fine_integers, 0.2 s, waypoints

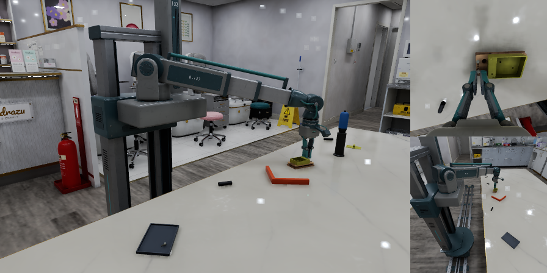R 525 459 37, 0 0 -100, -34 -94 0, 6. Base. Camera 1033 -630 425, -70 66 -27, 69 73 0
52502,45876,3681,-30901,5469,41,606,0,0,0

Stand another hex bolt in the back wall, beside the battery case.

52502,45875,3280,-30898,5468,39,0,0,1,0
